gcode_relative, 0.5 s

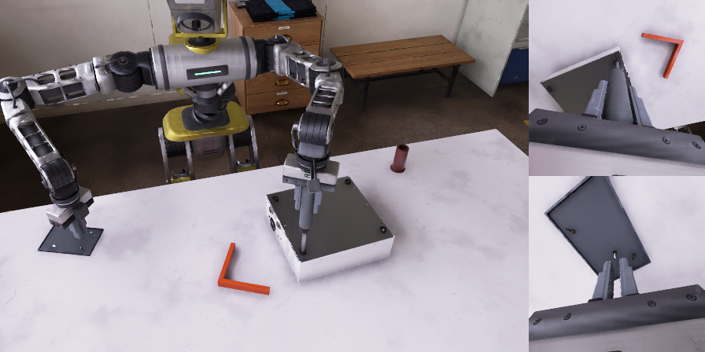R 341 -411 800, -1 1 -100, -77 64 1, 11. L 594 139 1005, -1 -1 -100, -50 -86 1, 30. Base. Camera 1271 -139 1710, -74 19 -65, 25 97 0

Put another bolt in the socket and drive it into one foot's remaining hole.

T2 G91 G1 X-1.6 Y-3.1 Z-5.0 A0.0 B0.0 C0.0 S0.0
